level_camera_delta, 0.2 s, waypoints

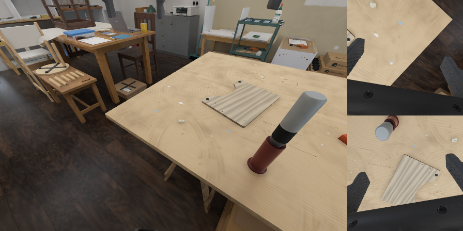R 197 3 227, 0 100 0, -98 0 21, 110. L -88 28 387, 0 100 0, -98 0 21, 110. Base. Head 4 42. Camera 350, 0 67 74, 100 0 0

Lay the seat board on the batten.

R499499501500500500500 L498500500500500500500 B500500429 E499500
